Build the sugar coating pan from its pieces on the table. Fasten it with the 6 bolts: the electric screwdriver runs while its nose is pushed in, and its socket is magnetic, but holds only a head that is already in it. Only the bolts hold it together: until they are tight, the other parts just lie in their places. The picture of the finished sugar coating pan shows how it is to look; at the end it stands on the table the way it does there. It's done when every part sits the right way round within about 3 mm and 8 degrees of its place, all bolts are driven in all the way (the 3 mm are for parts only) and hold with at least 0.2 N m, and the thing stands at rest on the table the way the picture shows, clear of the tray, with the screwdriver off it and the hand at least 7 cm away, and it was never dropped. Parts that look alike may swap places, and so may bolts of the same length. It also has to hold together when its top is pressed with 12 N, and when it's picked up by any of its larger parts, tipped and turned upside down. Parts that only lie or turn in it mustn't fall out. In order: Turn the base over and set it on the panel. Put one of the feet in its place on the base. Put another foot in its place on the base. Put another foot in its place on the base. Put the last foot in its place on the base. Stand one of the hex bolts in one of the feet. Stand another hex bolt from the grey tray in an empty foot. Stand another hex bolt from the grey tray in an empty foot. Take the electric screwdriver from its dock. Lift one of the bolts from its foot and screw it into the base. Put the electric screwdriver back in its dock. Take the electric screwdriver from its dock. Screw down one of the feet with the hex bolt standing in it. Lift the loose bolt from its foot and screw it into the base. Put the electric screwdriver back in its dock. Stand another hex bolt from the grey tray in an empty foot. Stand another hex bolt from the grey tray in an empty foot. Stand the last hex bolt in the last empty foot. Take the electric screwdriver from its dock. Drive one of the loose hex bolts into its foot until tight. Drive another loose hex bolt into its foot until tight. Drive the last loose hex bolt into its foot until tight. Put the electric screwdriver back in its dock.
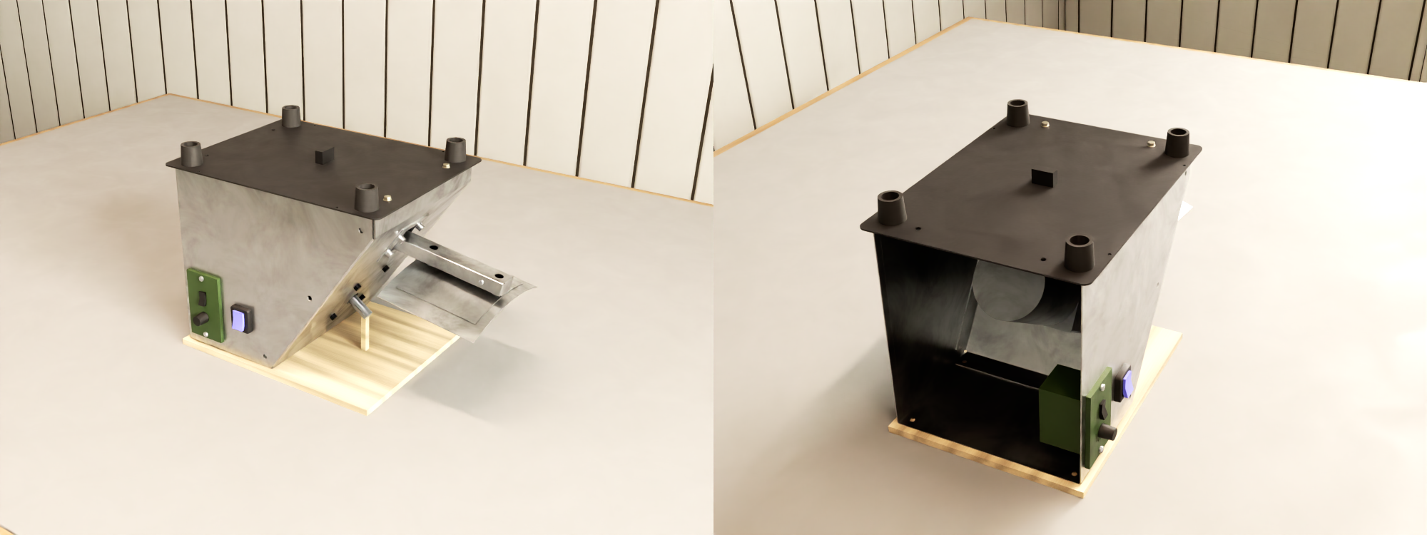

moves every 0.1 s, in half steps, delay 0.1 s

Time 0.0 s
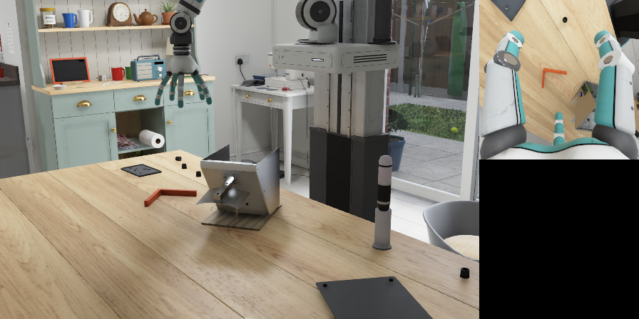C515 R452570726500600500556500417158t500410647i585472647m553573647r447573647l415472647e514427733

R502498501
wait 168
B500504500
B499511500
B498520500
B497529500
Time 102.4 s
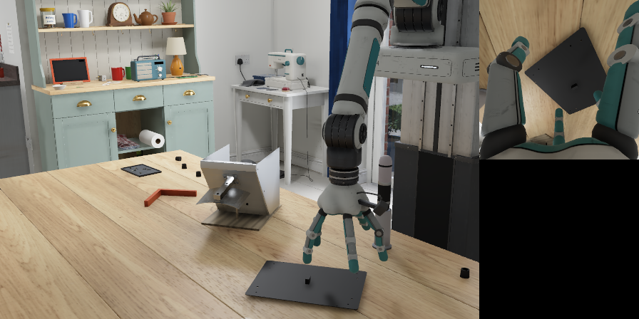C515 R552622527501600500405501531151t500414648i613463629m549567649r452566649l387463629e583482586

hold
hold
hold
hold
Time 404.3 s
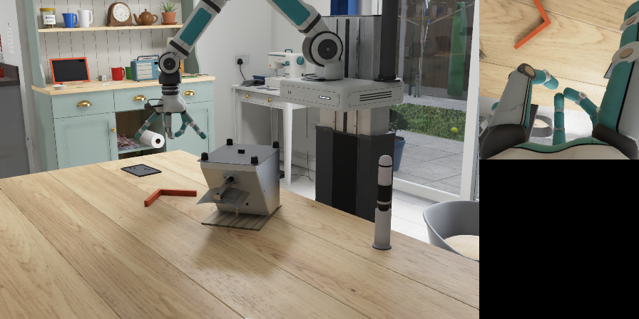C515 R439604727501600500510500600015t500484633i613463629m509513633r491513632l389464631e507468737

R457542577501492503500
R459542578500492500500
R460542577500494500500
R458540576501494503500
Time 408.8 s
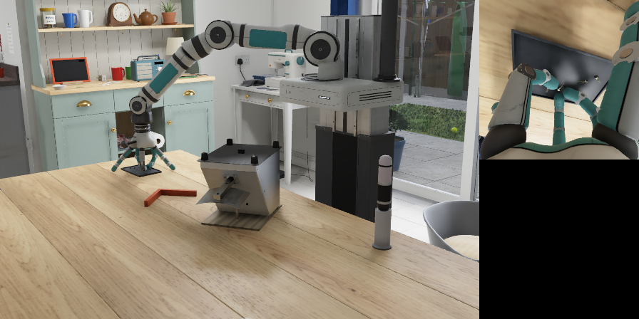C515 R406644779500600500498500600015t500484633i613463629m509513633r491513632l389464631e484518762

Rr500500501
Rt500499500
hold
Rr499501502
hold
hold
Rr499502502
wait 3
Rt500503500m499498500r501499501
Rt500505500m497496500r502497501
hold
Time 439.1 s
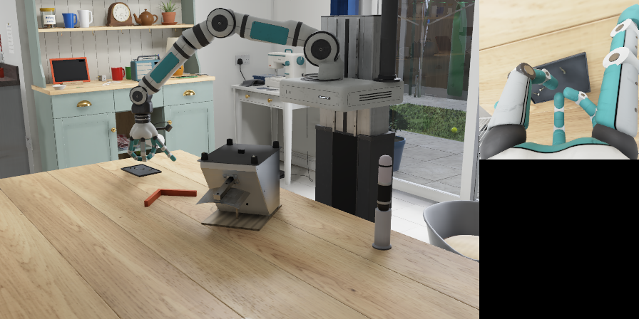C515 R407634776501600500441501419015t500484632i609464632m509512633r491513633l392465634e486508760

R501498503500572500500
R502498504500572500500
R501498506500572500500
R499498504500572500500
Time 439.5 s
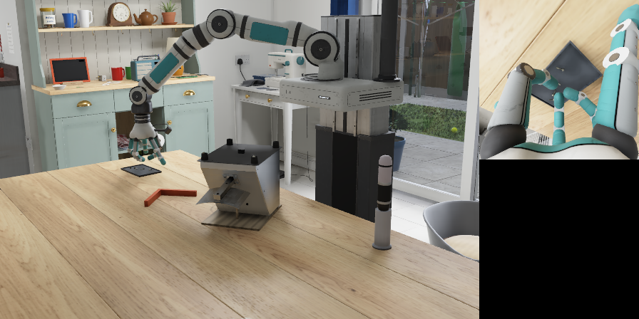C515 R407634777501600500408501462015t500484632i609464632m509512633r491513633l392465634e486509761

R499498504502572501500
R501498503502572501500
R501496503500572500500
R501496506500572500500
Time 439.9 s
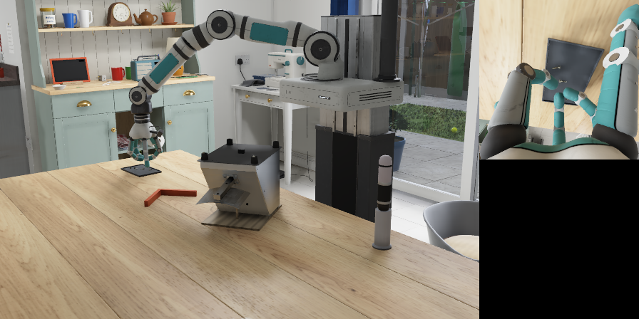C515 R407635778501600501401501515015t500484632i609464632m509512633r491513633l392465634e485509761

R500498507499572502500
R501498506499572502500
R501498506500572500500
R498500506500566500500
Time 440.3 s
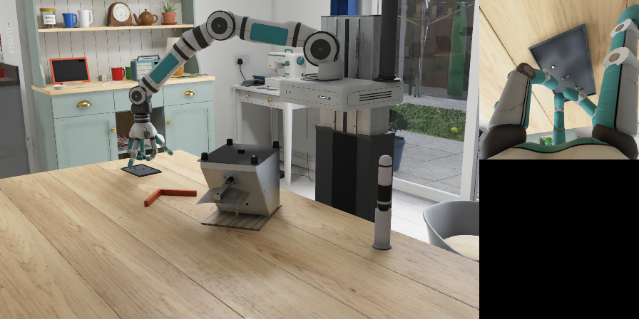C515 R406635779501600500428501569015t500484632i609464632m509512633r491513633l392465634e486510762

R498506506500550500500
R502510504500532500500
R502508504502516501500
R501502503
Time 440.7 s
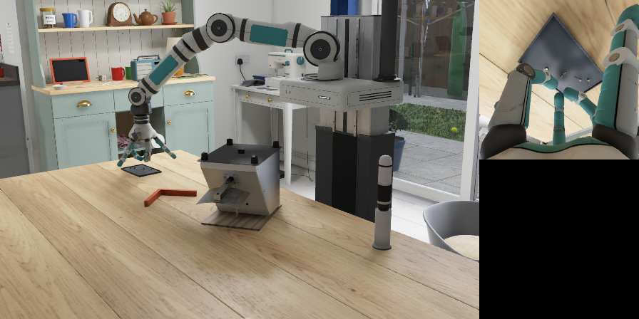C515 R406636780501600500454501589015t500484632i609464632m509512633r491513633l392465634e485513763

R502500501
hold
hold
R501498498
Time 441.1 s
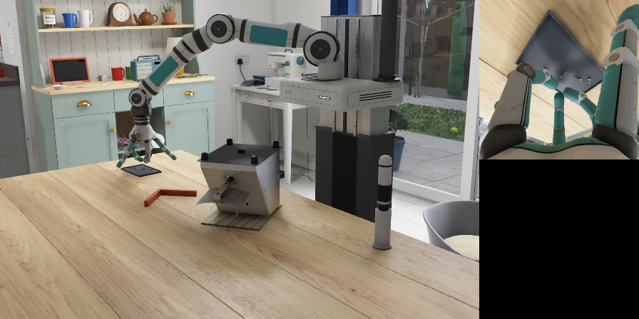C515 R406637781500600500455500589015t500484632i609464632m509512633r491513633l392465634e485513763

hold
hold
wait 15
R503498499500498500500t500501500m499499500r501499500l495499495
R501508496500492500500t500501499i503499497m499499499r501499499
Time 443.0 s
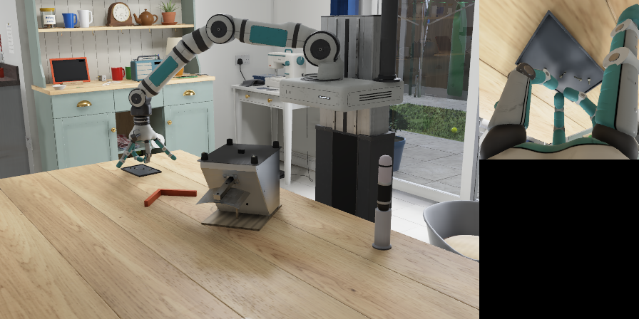C515 R405637780500600500455500589015t500484632i609464632m509512633r491513633l392465634e485513763

R500518490500484500500t500505497i502500498m497496497r503496497l497499497
R498522489500484500500t500508495i499501501m495494495r504494495l501500500
R497516493499490502500t500509494i496501504m495493494r505493494l504501503
R499512497t500498503i506498494m501502502r499502502l493498493
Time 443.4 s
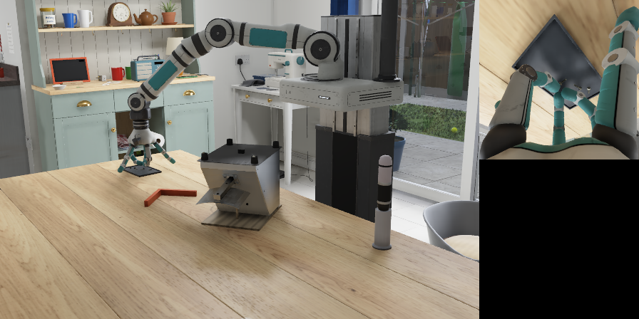C515 R405641779501600500446500584005t500490629i607466634m507508630r493509630l394466635e484516762

R503510499i506498494l490497491
R502508501
R502506501
Rl497499497
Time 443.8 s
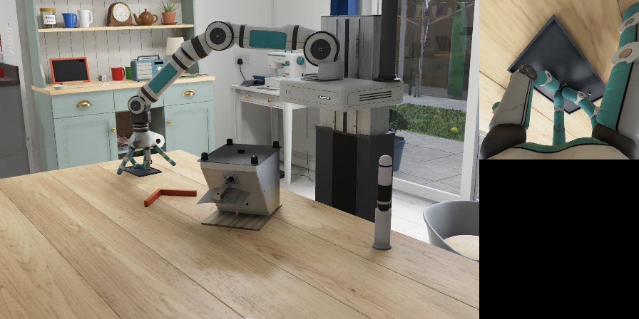C515 R404644779500600500446500584011t500487633i612464630m508511632r492511632l389464631e484519762

R503500499
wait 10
R503500499
hold
hold
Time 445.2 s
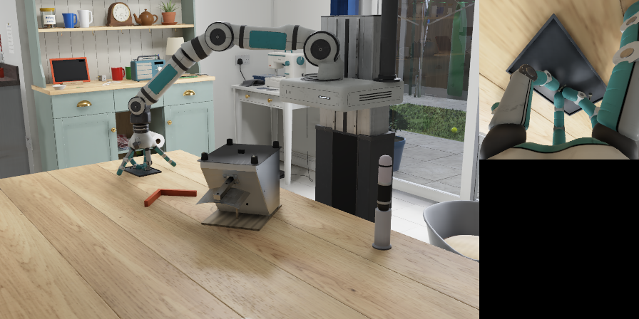C515 R405644779500600500446500584011t500486632i612464629m508511632r492511632l388464630e484519762

hold
hold
Rt500499500
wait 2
Rr500500501
Rm501501501
hold
Rt500500501
Rt500501501m499499501r501499501
Rt500505500m497496500r503496500
hold
Rt500505500m497496500r503496500
Rt500505500m496496500r504496501
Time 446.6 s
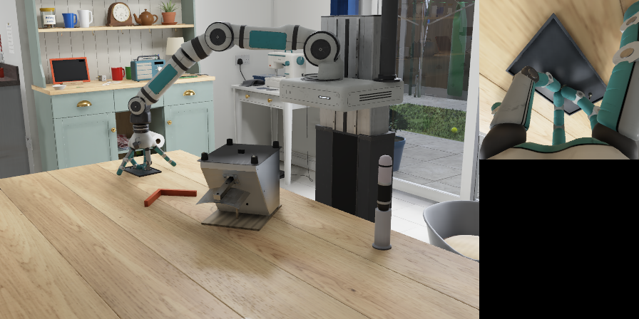C515 R404644779500600500446500584004t500490632i612464629m507508633r494508633l388464630e484519762

Rt500501500m499500500r502499500
Rt500501498i499500502m498499498r502499498l500500499
Rt500502496i496501503m498498496r502499496l503501502
Rt500504497i494502505m497497497r503498497l505501504
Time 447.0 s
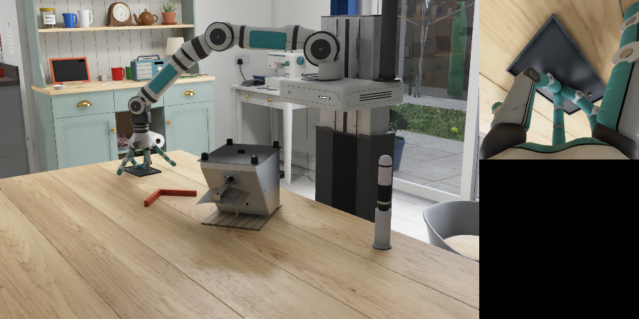C515 R404644779500600500446500584002t500491632i612464630m507508633r494506633l390464632e484519762

Ri494502505m497497498l504501503
Rt500503499i495502504l502501501
Ri495502504
R501496498i494502504m497497498r502498499
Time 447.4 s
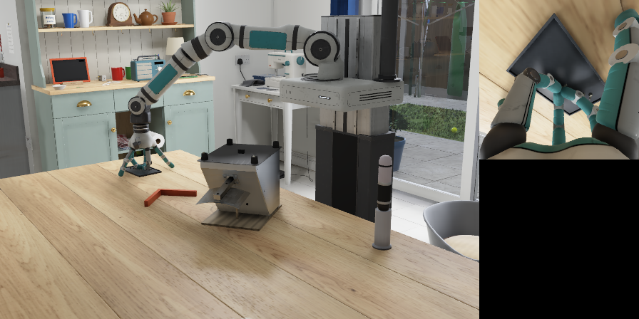C515 R405644779500600500446500584001t500492632i605466636m506507632r495506632l397467638e484519762

R501492498i495502504l499500500
R501486498i495501504
R501480498i495501503m498497497l499499499
R501478498i495501503
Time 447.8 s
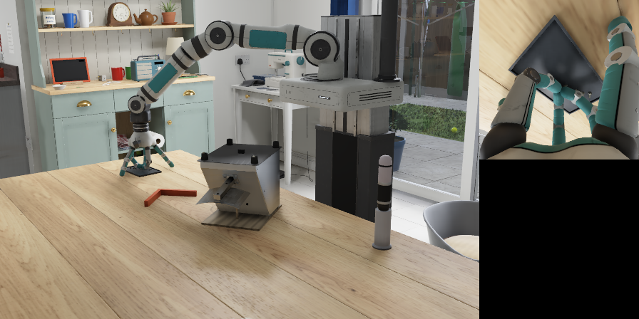C515 R405643778500600500446500584000t500492632i600468639m505507633r495506632l397467638e484518762

R501478498r501499499l501500501
R503482499l502501501
Rm498496497l501501501
hold
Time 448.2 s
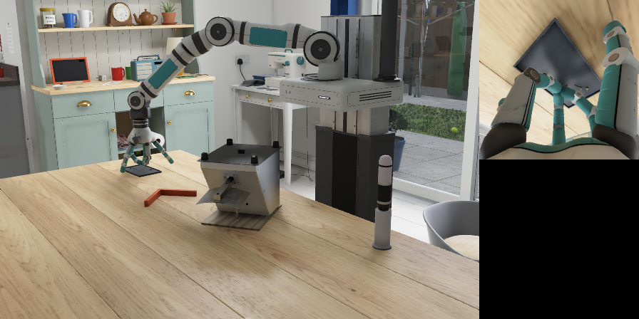C515 R405639778500600500446500584000t500492632i596469642m505507633r495506632l399467639e484515762

Rl502500501
Rm498496496l500499500
hold
Rl500500499
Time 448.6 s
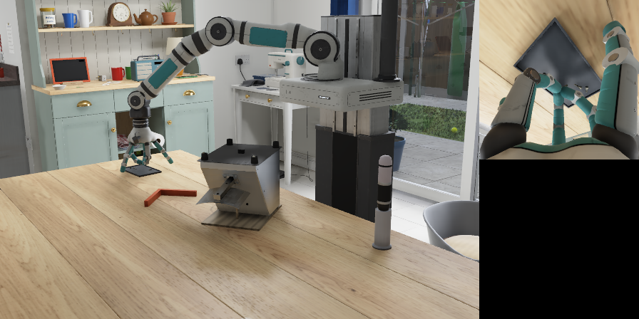C515 R405639778500600500446500584000t500492632i596469642m505507633r495506632l399467639e484515762

Rr500499500l499500499
Rl499500499
Rl503501502
hold
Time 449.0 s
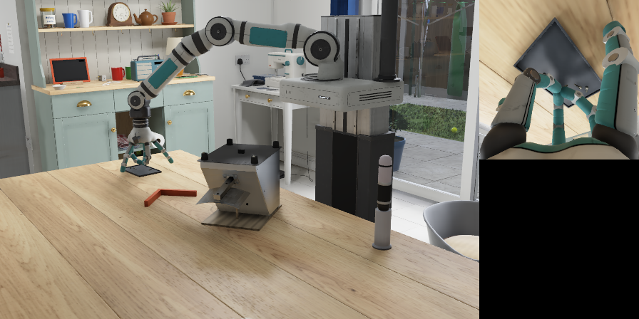C515 R405639778500600500446500584000t500492632i596469642m505507633r495505632l398467638e484515762

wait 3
Rl501501501
hold
hold
Rl500500499
Rl499499499
Rl500500499
Rl502500501
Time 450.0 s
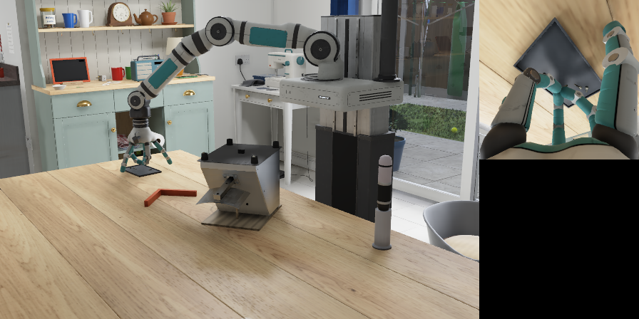C515 R405639778500600500446500584000t500492632i596469642m505507633r495505632l403468641e484515762

R502500501l502501501
R502508501i501500500l500500501
R500516500500498500500i502500499r501500500l498500499
R501518498t500502499m498497497l498499499
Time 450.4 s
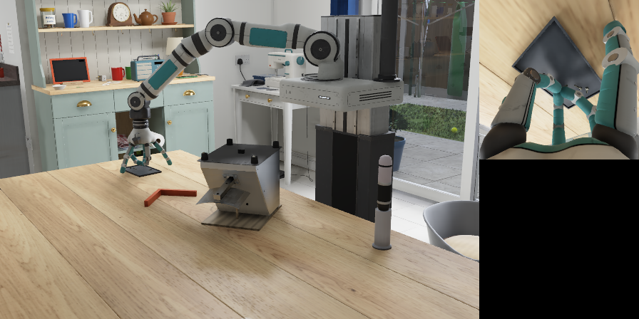C515 R404640779500600500446500584000t500492632i597469641m505507633r495505632l403469642e484516762

R503516499i502499498l498499498
Ri502499498
R503500499i503499498l498499498
Rl498500499
hold
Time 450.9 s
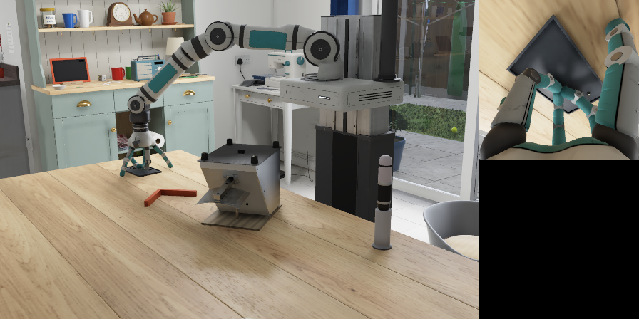C515 R404643779500600500445500583000t500492632i599468639m505507633r495506632l401468640e484519762

Rl498500499
hold
Ri501500500
hold
Rt500501499m499498498
Ri499500500m500499499
Rt500499500m500501500r500501500
Rm500501500r499501500
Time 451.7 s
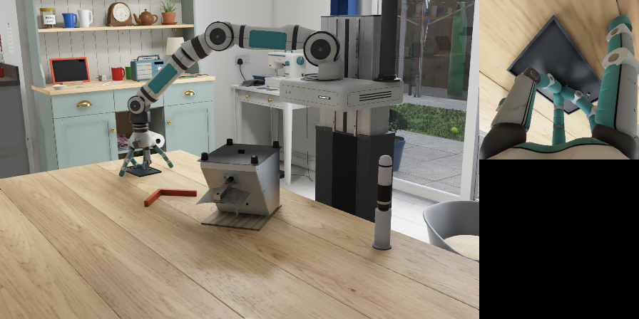C515 R404643778500600500445500583000t500492632i601467639m506507633r495506633l399467638e484519762

Rt500499500m500501500
Rt500498500m501501500r499501500
Rt500497500i503499498m502502500r498503500l497499498
Rt500493500i507498495m504505499r497506500l493498495
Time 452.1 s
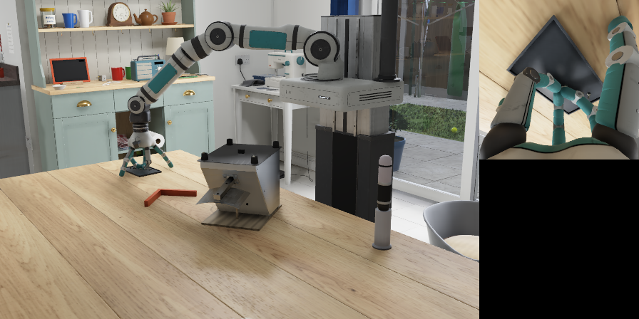C515 R404643778500600500445500583003t500491632i601467638m506508633r494507633l399467638e484519762

Ri508497494r497506500l491497493
Ri508497494m502503500l492497494
Ri506498495l495498495
Rl497499497
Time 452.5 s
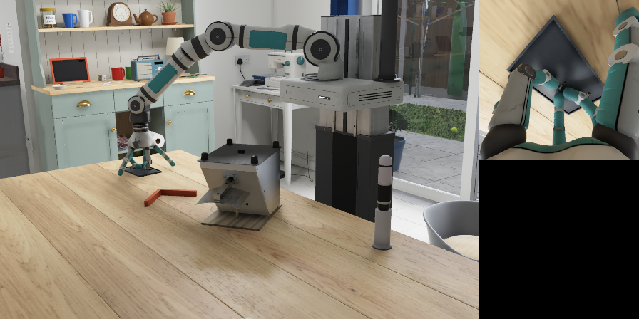C515 R404643778500600500445500583015t500484632i609465633m509512632r491512632l390465632e484519762

Rl498499498
Ri503499497
hold
hold
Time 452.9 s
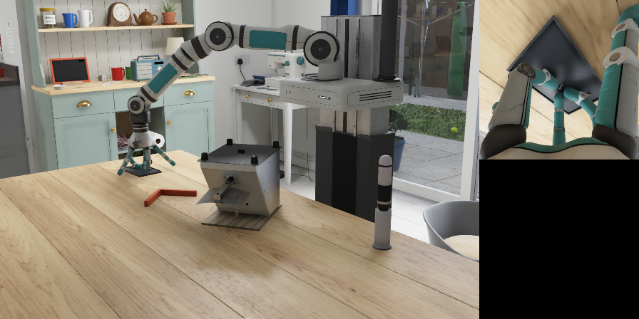C515 R404643778500600500445500583016t500484632i610464632m510513633r491513632l389464631e484519762

hold
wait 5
R503486502
R507464505
R508448510
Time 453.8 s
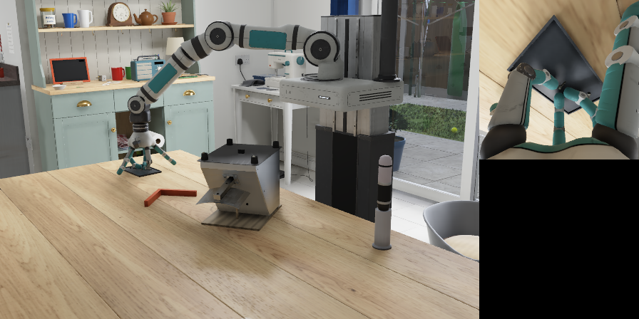C515 R404643779500600500445501583016t500484632i612464630m510513633r491513633l387463629e484518762

R509450516
R507462514
R504478508
R503490502
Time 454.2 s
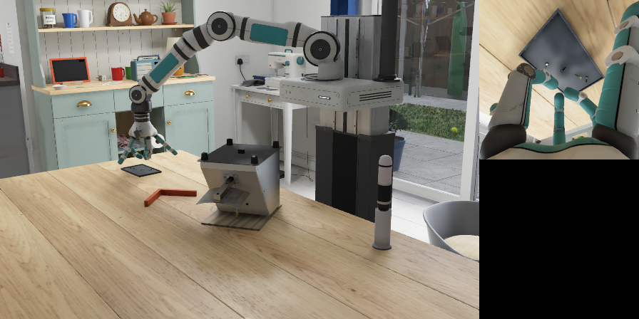C515 R406633781500600500445500584016t500484632i612464630m510513633r491513633l387463629e486510763

hold
hold
hold
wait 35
R502500497502492501500
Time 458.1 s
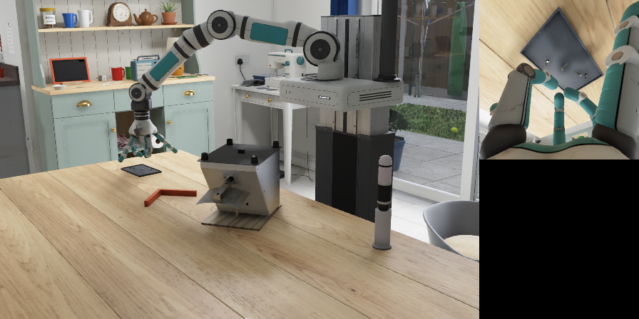C515 R406632782500600500445500583016t500484632i612464630m510513633r491513633l387463629e486509764

R500504493502480501500
R498510492500476500500
R497518493500480500500
R501518496500488500500
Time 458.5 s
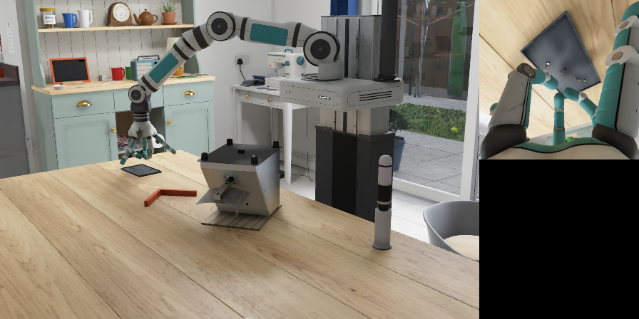C515 R405634781500600500434500575016t500484632i612464630m510513633r491513633l387463629e486511763

R501510498
R503502499
R503500499
hold
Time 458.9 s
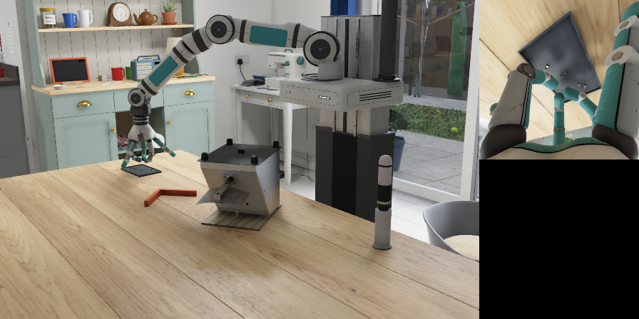C515 R405637780500600500432500573016t500484632i612464630m510513633r491513633l387463629e485513763

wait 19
R502502497
R498514492
R496522488
R500522490
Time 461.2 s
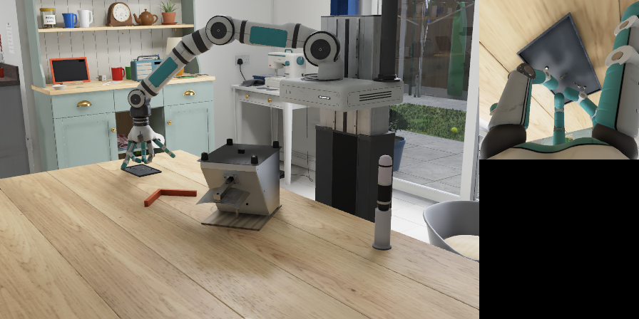C515 R405638780500600500432500573016t500484632i612464630m510513633r491513633l387463629e485515762

R502516494
R501510498
R501508498
R501508498
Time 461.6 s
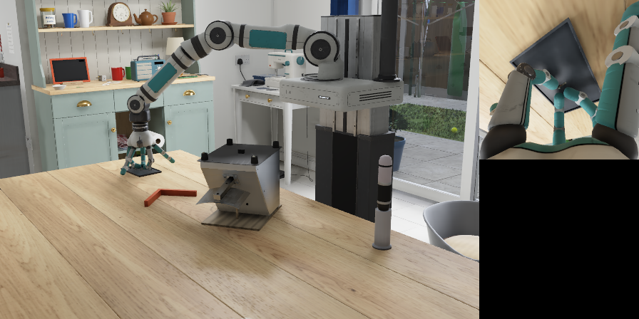C515 R404643778500600500432500573016t500484632i612464630m510513633r491513633l387463629e484519762

R501506498
R503502499
hold
hold
hold
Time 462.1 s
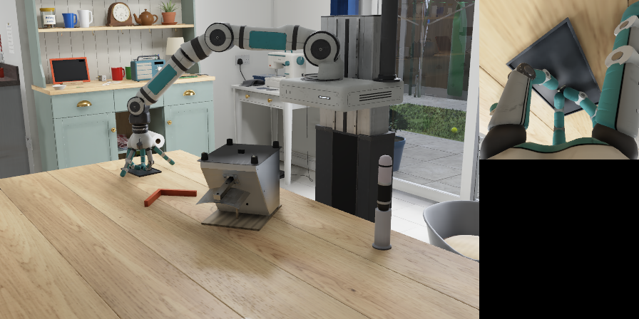C515 R404644778500600500432500573016t500484632i612464630m509513632r491513632l387463629e484520762

Rm500501500
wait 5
Rt500500501i501500499
Rt500503501m498497501r502497501
Rt500504500r502496500
Rt500505500m497496500r503496500
Rt500505500m497496500r503496500
Rt500505500m497496500r503496500
